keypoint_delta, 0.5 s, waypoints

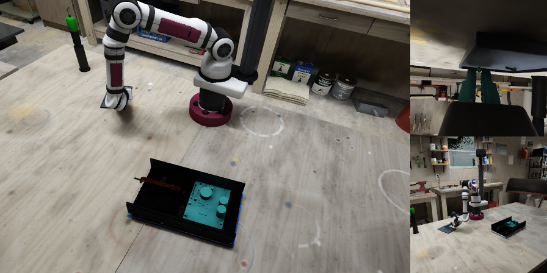R -281 653 873, -15 47 87, -99 0 -16, 6. Camera 1432, 6 72 69, 100 -8 0

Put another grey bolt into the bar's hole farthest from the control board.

R506449447481538473497520486
